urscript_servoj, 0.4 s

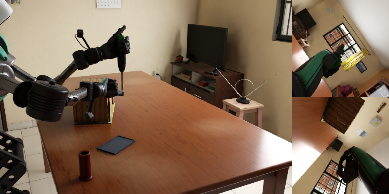R joints 80 56 -93 119 -13 -26 4, 580 -67 208, 98 0 -18, -2 100 -8, 0, tips 18 40 106, 20 52 108, 6 45 63, -10 43 56, -22 42 51. L joints 53 0 -50 99 -45 -55 150, 608 -107 435, 69 -69 22, -67 -73 -15, 0, tips 66 -95 79, 21 -37 81, 6 -28 70, -11 -29 70, -29 -44 76. Torso joints 233. Base. Camera 156 -1243 582, 39 87 -30, 91 -41 0
servoj([1.4039, 0.9848, -1.6174, 2.0734, -0.2251, -0.4477, 0.0625]) # right
rq_move(255) # right
set_thumb([0.018, 0.040, 0.106]) # right
set_index([0.020, 0.052, 0.108]) # right
set_middle([0.006, 0.045, 0.063]) # right
set_ring([-0.010, 0.043, 0.056]) # right
set_little([-0.022, 0.042, 0.051]) # right
servoj([0.9229, 0.0062, -0.8648, 1.7276, -0.7889, -0.9678, 2.6124]) # left
rq_move(255) # left
set_thumb([0.066, -0.095, 0.079]) # left
set_index([0.021, -0.037, 0.081]) # left
set_middle([0.006, -0.028, 0.070]) # left
set_ring([-0.011, -0.029, 0.070]) # left
set_little([-0.029, -0.044, 0.076]) # left
set_torso([0.233])
set_base([0.000, 0.000, 0.0000])

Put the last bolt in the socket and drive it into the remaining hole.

servoj([1.4033, 0.9857, -1.6171, 2.0748, -0.2260, -0.4483, 0.0627]) # right
set_thumb([0.019, 0.044, 0.104]) # right
set_index([0.019, 0.049, 0.106]) # right
set_ring([-0.011, 0.043, 0.056]) # right
set_little([-0.021, 0.041, 0.051]) # right
servoj([0.9186, -0.0063, -0.8693, 1.7274, -0.8076, -0.9975, 2.6002]) # left
set_thumb([0.064, -0.096, 0.080]) # left
set_index([0.021, -0.036, 0.078]) # left
set_middle([0.006, -0.030, 0.066]) # left
set_ring([-0.011, -0.030, 0.066]) # left
set_little([-0.029, -0.043, 0.075]) # left
set_base([0.000, 0.000, -0.0001])
